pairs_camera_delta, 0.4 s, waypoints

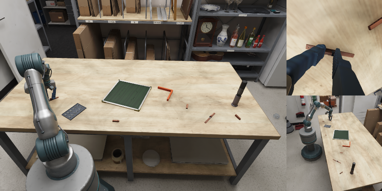R -716 27 1355, -14 83 54, -78 24 -57, 24. Base. Camera 926, 1 -77 -63

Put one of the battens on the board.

position x=+88 y=-20 z=+1 rotation rx=-0.5 ry=+21.0 rz=+17.4 grip=-24
